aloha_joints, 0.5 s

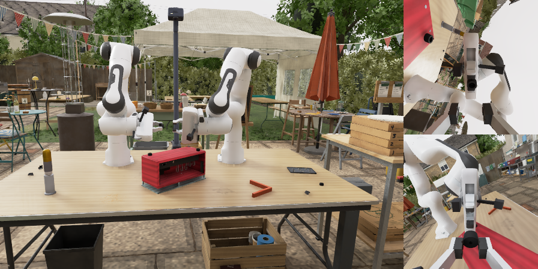R joints -32 -10 42 157 101 91 -125, 406 -100 1051, 0 100 0, 91 0 -41, 20. L joints 117 -10 -86 148 113 66 -41, 404 -25 1051, 0 -100 0, 41 0 91, 32. Camera 1767 -81 1281, -97 14 -19, 13 99 2
[2.050, -0.175, -1.503, 2.586, 1.973, 1.152, -0.714, 0.40, -0.561, -0.172, 0.731, 2.748, 1.771, 1.586, -2.181, 0.25]

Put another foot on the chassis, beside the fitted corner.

[2.187, -0.202, -1.607, 2.555, 1.989, 1.113, -0.726, 0.40, -0.560, -0.172, 0.732, 2.747, 1.771, 1.586, -2.180, 0.22]
